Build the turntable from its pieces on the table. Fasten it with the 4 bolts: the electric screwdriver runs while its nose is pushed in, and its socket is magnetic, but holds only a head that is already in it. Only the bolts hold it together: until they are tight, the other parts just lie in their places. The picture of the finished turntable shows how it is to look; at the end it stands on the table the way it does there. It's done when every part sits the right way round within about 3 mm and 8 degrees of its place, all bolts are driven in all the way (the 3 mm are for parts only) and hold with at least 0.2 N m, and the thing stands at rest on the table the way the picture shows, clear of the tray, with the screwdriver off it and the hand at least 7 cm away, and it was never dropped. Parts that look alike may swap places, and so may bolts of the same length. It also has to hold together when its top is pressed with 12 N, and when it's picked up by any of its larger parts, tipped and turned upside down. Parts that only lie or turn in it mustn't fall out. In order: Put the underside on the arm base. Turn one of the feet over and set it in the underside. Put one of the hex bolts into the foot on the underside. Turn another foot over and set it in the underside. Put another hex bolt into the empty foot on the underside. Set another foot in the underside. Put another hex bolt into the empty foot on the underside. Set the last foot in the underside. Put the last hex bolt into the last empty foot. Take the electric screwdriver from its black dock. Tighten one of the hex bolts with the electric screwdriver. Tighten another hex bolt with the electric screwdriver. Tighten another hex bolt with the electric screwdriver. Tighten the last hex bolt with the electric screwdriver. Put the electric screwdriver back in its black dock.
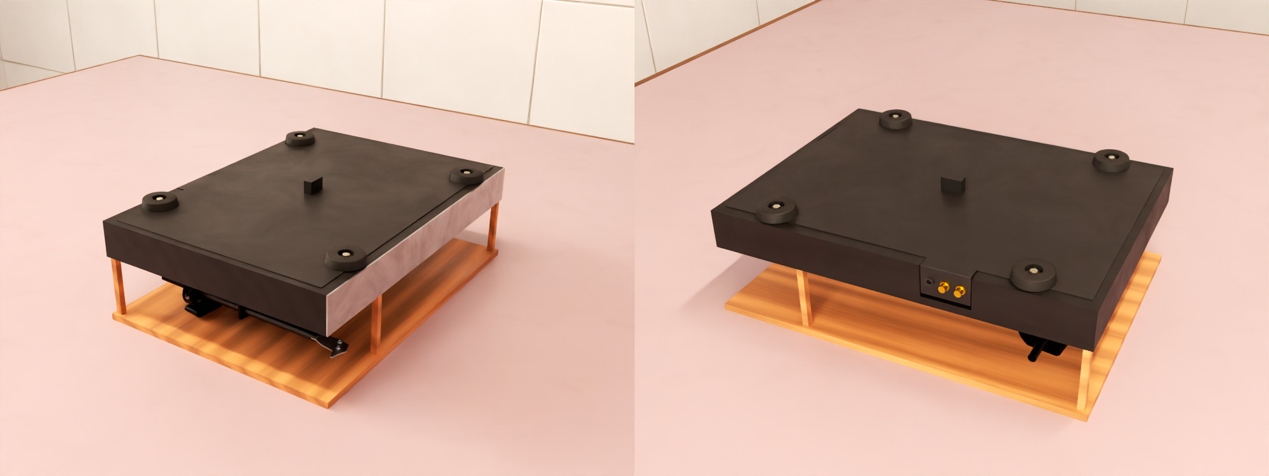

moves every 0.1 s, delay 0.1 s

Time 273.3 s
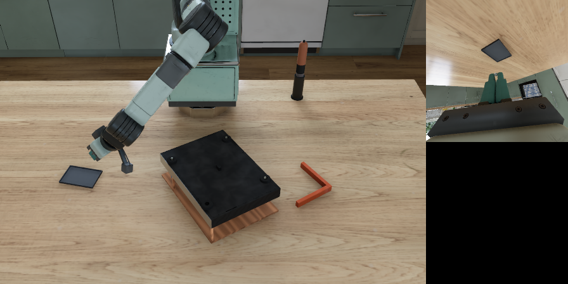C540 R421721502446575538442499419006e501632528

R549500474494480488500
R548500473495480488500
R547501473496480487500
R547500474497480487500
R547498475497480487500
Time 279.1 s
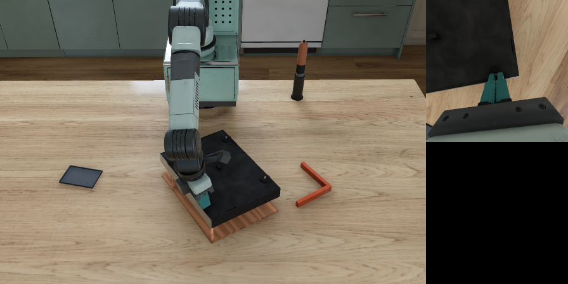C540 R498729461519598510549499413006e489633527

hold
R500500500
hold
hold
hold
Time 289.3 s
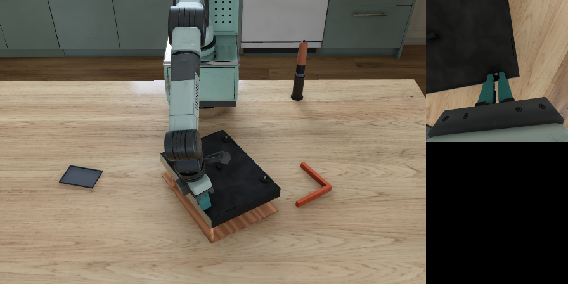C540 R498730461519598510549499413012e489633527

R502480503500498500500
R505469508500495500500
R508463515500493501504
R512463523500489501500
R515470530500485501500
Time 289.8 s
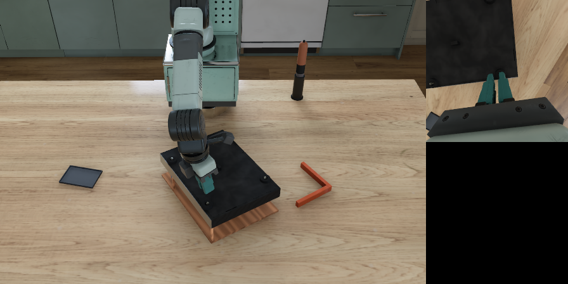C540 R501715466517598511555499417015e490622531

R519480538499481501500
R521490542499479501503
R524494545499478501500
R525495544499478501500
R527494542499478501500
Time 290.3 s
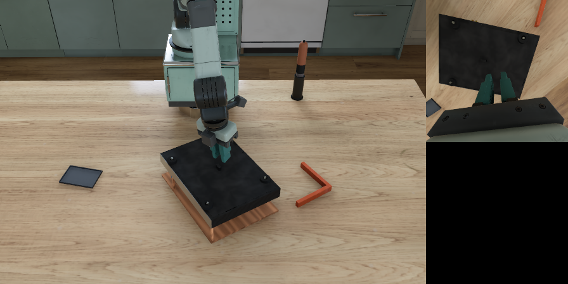C540 R512708487511599513582499442019e495603543

R526493542499478501505
R527493544499477501500
R526493545499477501503
R525494544499478501500
R524495544499478500500
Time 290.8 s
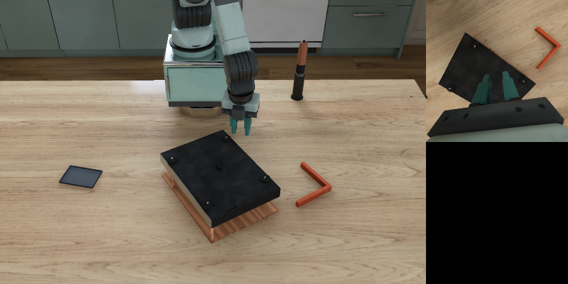C540 R526704511503599514598500481027e502591556

R524495544499479500500
R525494544499479500505
R525492545499478500500
R523492544499478500503
R524491545499478500500
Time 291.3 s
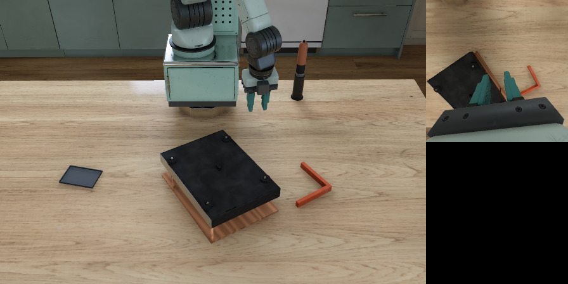C540 R539701534498599511598500521035e506583570

R524492546499478499500
R524493547499478499500
R523494546499478499505
R523494544499478499500
R523493543499478499503
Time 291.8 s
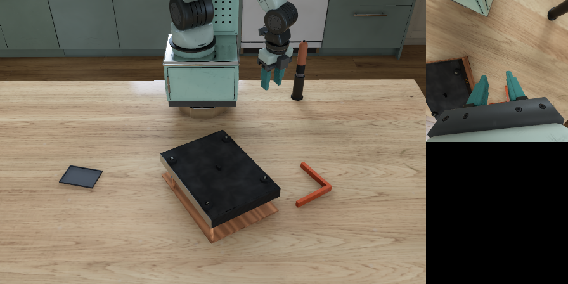C540 R551697559495600507582500558040e509577583

R523494544499477499500
R523495545499478499503
R524494544499479498500
R525491545499478498500
R525491546500477498500
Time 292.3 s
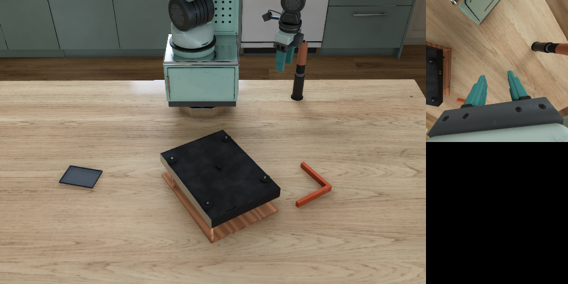C540 R564694582496600502551500586046e512575592

R524492546500478499505
R524493547500478499500
R523492547500478498503
R522492544500478498500
R523493542500479498500
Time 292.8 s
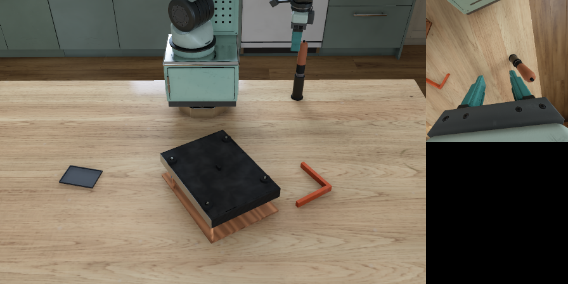C540 R576689607498600500512500599054e517575598

R520495536500482499500
R516497527501486499500
R512499518501490499500
R508500511500494499505
R504500506
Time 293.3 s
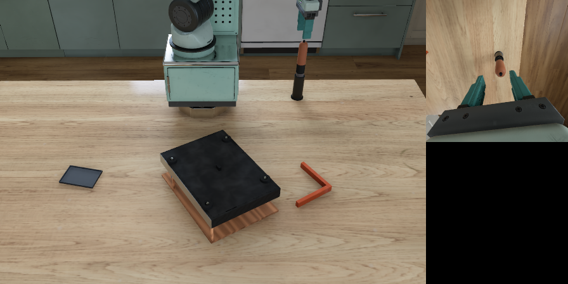C540 R585687622500600500485500599054e524578600

hold
R500500500501500500497
hold
R500500499500500500500
hold
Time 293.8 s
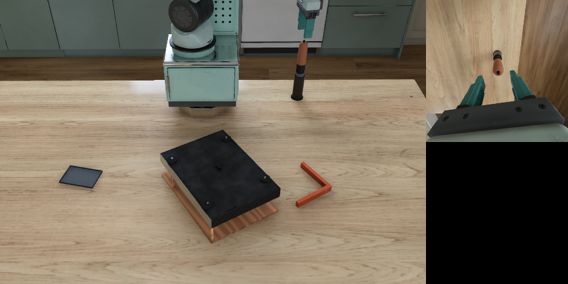C540 R585687623500600500484500599056e525578600

R500500500
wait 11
R500501500
R500508501
R501516503500500500496
R501525503
R501531502500500500492
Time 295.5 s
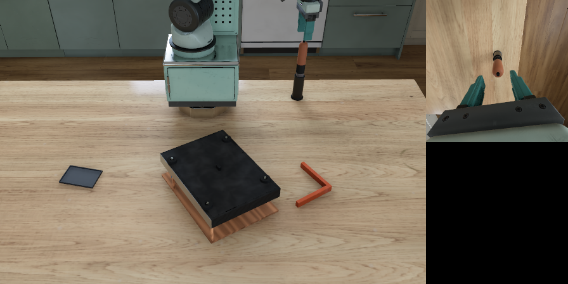C540 R586690624500600500484500599056e528579600

R500533500
R501533500
R501530501
R500524501
R499519500
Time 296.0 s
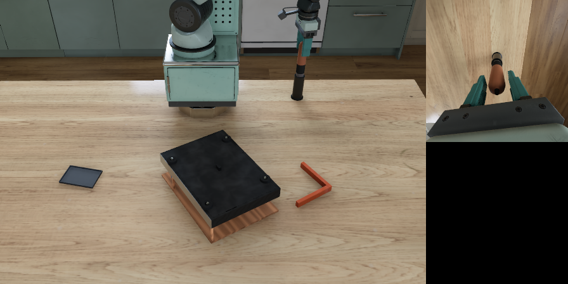C540 R586707624500600500484500599048e540586600

R499515499500500500503
R499508499
hold
R500500500500500500495
hold
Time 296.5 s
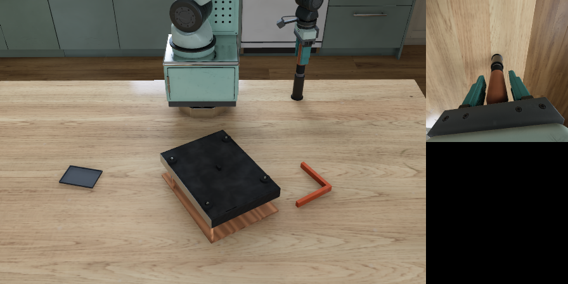C540 R586714624500600500484500599051e544589600

hold
R500500501500500500506
hold
R500500500
hold
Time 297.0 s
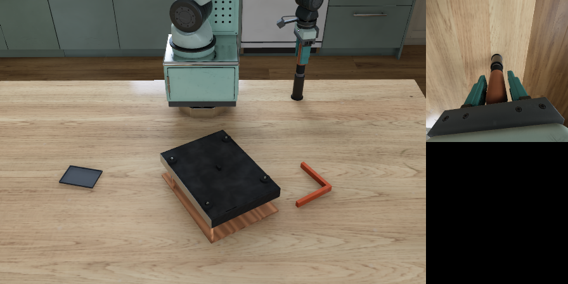C540 R586714624500600500484500599046e544589600

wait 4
R500501500
R500503500
R500503500
R500502500
R500502500
R500502500
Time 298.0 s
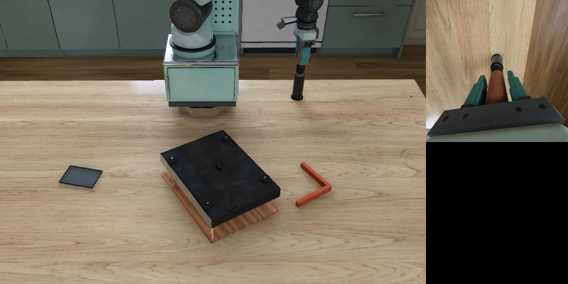C540 R586715624500600500484500599046e545590600

R500502500
R500502500
R500502500
R500500500
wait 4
R500500500500500500460
R500500500500500500460
R500500500500500500460
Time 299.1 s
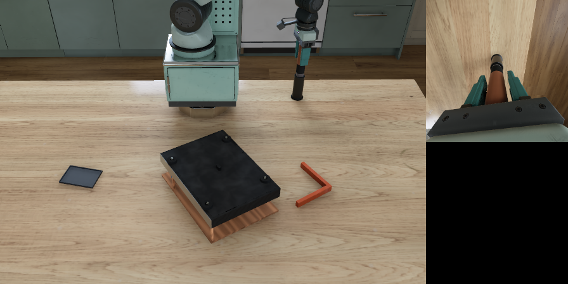C540 R586716624500600500484500599046e545590601

R500500500500500500460
R500500501500500500468
hold
hold
hold
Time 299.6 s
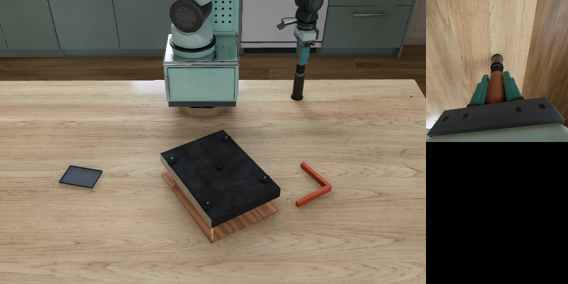C540 R586716624500600499484501599032e545590601

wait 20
R500498500
R500492500
R500484500
R500478500
R500473501
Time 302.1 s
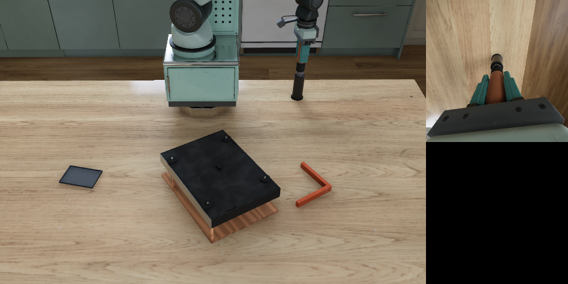C540 R586713624500600500484500599032e543589600

R500468499
R501462498
R501460498
R501462498
R497472495500501500500
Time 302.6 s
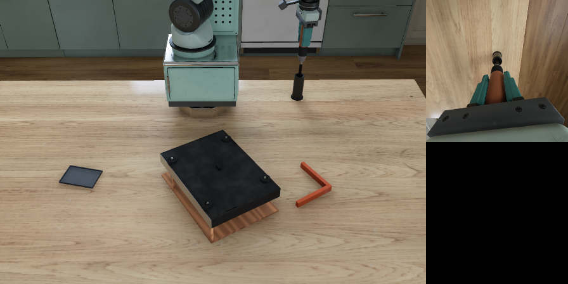C540 R586695624500600500484500599032e531581600

R493482490500503500500
R486492481500506500500
R480498471500509500500
R474500464500511500500
R471499461500513500500
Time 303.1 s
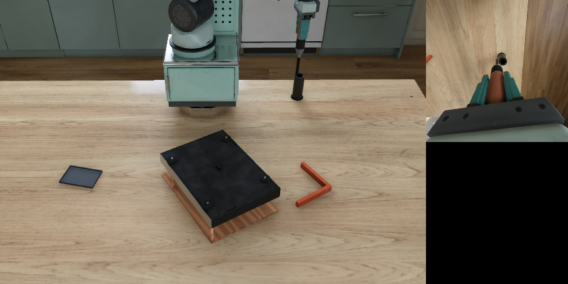C540 R580687616500600500492500600032e520576600

R470497460500513501500
R470496458500513501500
R470498460499513500500
R468501460499513500500
R469501460500513500500
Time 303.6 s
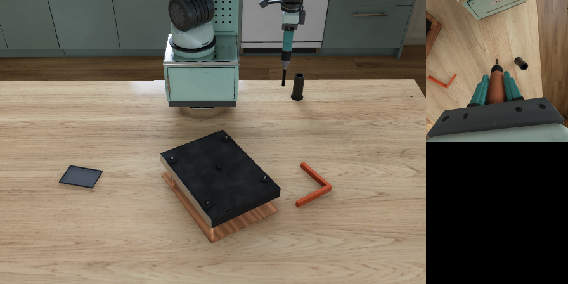C540 R565686595500600500516500599032e506571602

R470499460500513500500
R469498459500513501500
R468498458499513501500
R470500458499513500500
R470501456500513500500
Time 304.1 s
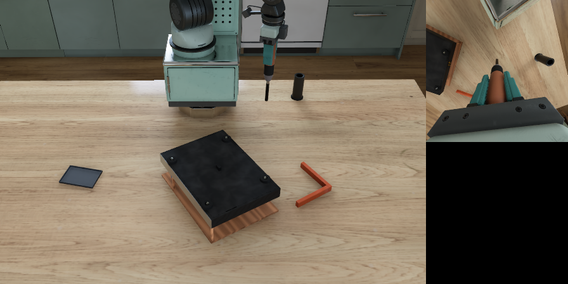C540 R548686573500600500539500592032e499570603

R470501456500513500500
R470499458500513500500
R470498459499513501500
R471498460499513501500
R474498464500511500500
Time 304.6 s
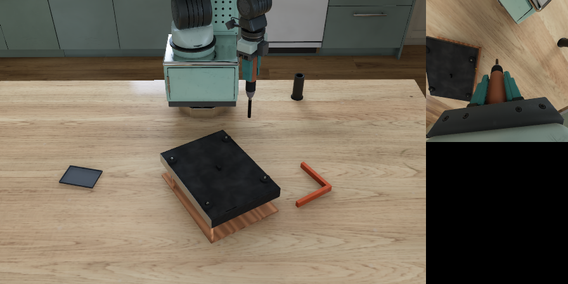C540 R532687550500600501560500580032e496571596

R479499471500509500500
R485499480499506500500
R491499487500504500500
R496499493500502500500
R499499498
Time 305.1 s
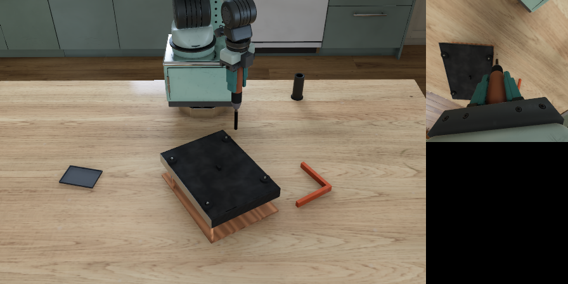C540 R522687536500600500571500570032e495572589

hold
hold
hold
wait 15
R496500498
R491500495
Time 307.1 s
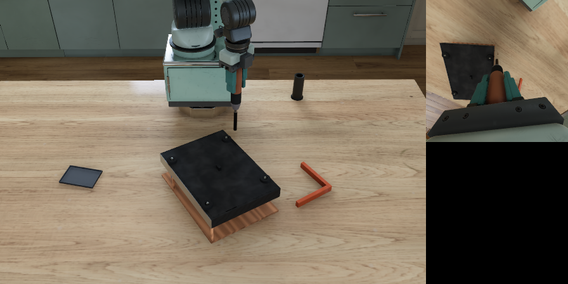C540 R522687536500600500571500570032e495573589

R487501493
R486503493
R488504494
R491504496
R496503497
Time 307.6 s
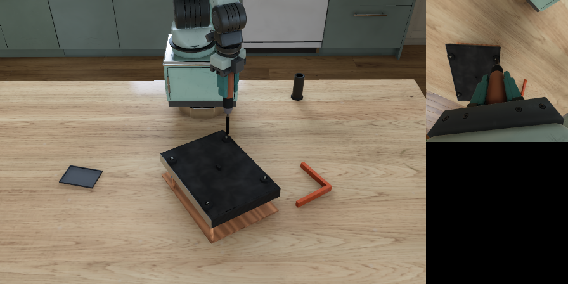C540 R515688533500600500571500570032e493573587

hold
hold
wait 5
R500500500
hold
R500501500
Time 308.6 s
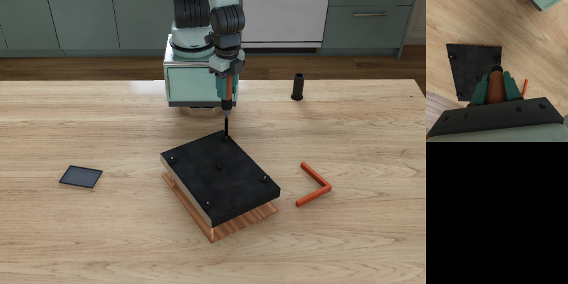C540 R515689532500600500571500570032e493573586

R500501500
R500501500
R500501500
hold
R500501500
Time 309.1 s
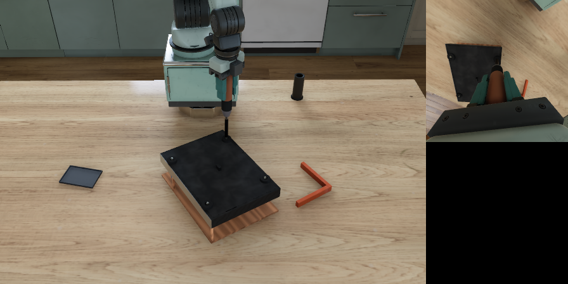C540 R515690532500600500571500570032e493574585

hold
R500501500
R500499500
hold
hold
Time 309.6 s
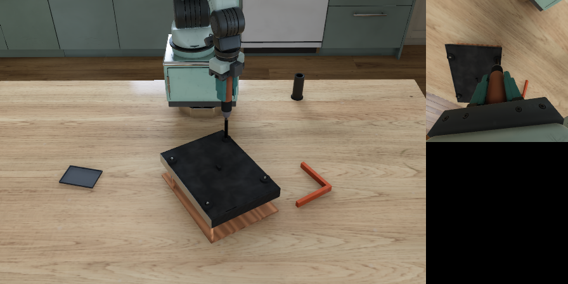C540 R515691532500600500571500570032e493574585

hold
hold
hold
R500499500500501500500
R500499500500511500500
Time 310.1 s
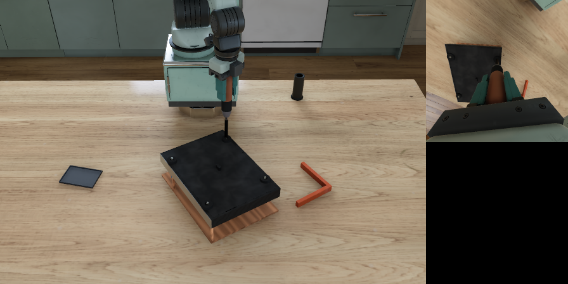C540 R515691532500600500571500570032e493574585

R500500500500523500500
R500500500500529500500
R500501500500530500500
R501501500499530500500
R501500500499530500500
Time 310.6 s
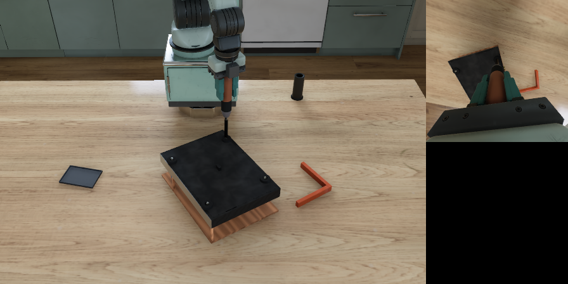C540 R515691532500600500592500538032e495574585

R501500500500530500500
R501500500500530499500
R501500500499530499500
R502501500500529500500
R501500500500519499500
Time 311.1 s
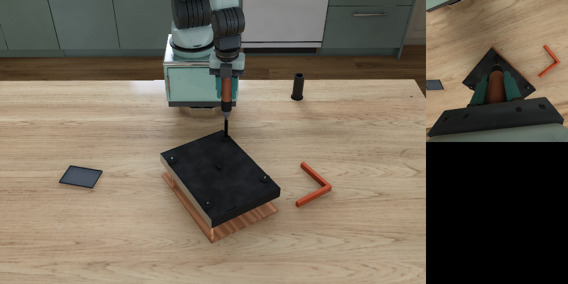C540 R515691532499600500599501483032e496574586

R501500500500507499500
hold
R501500500500500499500
hold
hold
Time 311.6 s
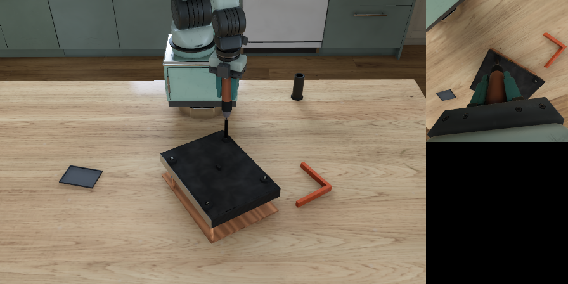C540 R515691532499600500594501466032e497574586

R500500500500496499500
R500500500500490499500
R499500500500486499500
R499501499500485499500
R500500499500481499500
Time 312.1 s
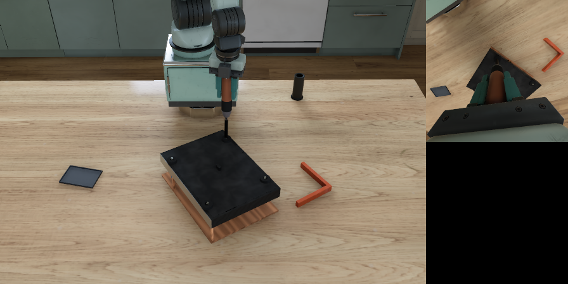C540 R515691532499600500598501478032e497574586

R501500499500475500500
R501500500500471500500
R501500500500470500500
R500500500500471500500
R500500501500470500500
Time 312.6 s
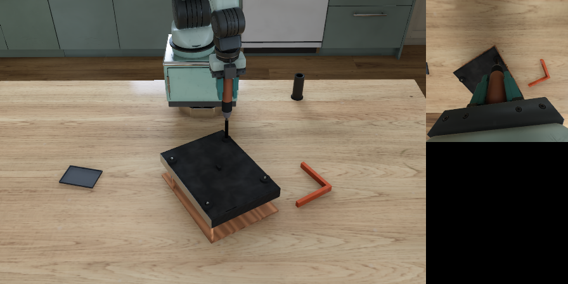C540 R515691532500600500597500524032e495574585

R500500501500470499500
R500500502500470500500
R500500502500486500500
R499500501501509499500
R498500501501525499500
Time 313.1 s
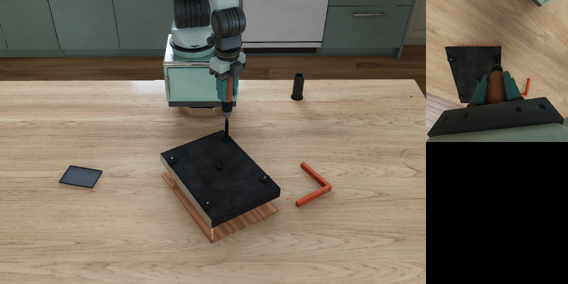C540 R515691532500600499576501565032e494574585

R499501500501530500500
R499500500501530500500
R500500499501530501500
R500500499501530501500
R501500499500530501500
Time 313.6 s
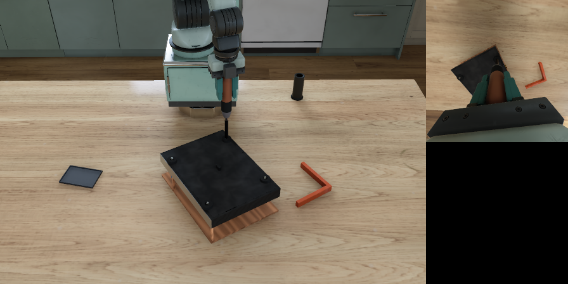C540 R515691532501600500598499520032e495574586

R501501499500530501500
R502500499500530500500
R501500500500522500500
R501500500499511500500
hold
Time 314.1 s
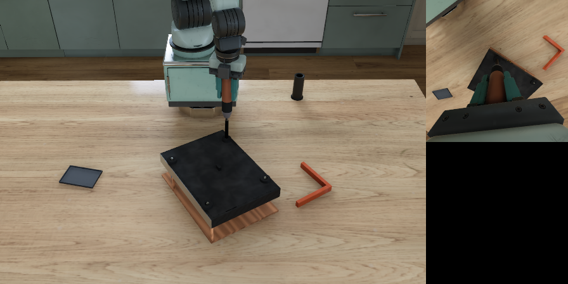C540 R515691532500600500595500469032e497574586

hold
hold
hold
R500501500
hold
R500502500
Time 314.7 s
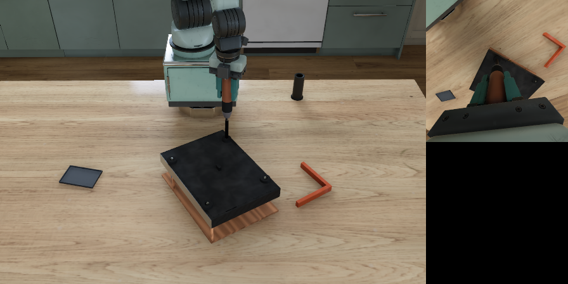C540 R515691532500600500594500466032e497574586

R501502500
R501502501
R500502501
R500502501500500499500
R499502501
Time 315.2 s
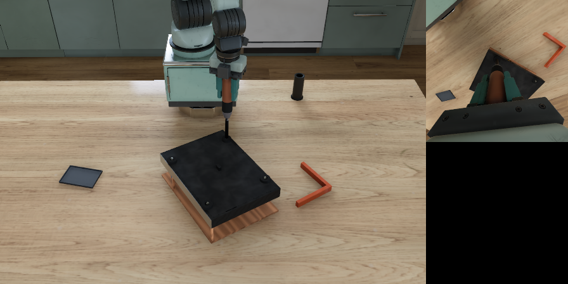C540 R515691532499600500594500466032e497574586

hold
R499503501
hold
R499502500
R499502499
